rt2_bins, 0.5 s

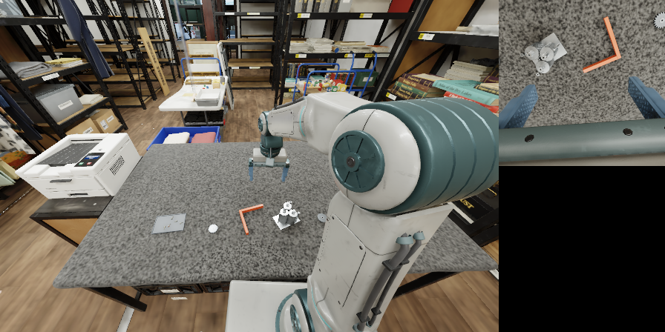R 456 98 317, 0 0 -100, 0 100 0, 110. Base. Camera 8 153 765, 75 2 -66, 3 -100 0

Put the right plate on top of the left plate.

0 129 121 128 128 127 127 8 128 128 128
